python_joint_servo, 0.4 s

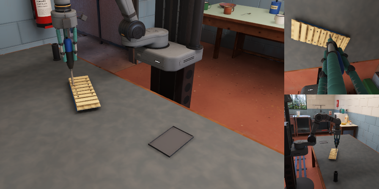R joints 6 5 12 99 -23 82 -72, 533 -80 185, 0 0 -100, 60 -80 0, 34. Torso joints 641. Base. Camera 1081 915 612, -62 -61 -49, -71 71 1
arm.servo_j([0.101, 0.096, 0.209, 1.733, -0.409, 1.423, -1.255])
arm.gripper.move(0.034)
torso.move(0.641)
base.move(0.000, 0.000, 0.000)

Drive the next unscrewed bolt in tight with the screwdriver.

arm.servo_j([0.069, 0.147, 0.201, 1.745, -0.407, 1.418, -1.033])
arm.gripper.move(0.020)
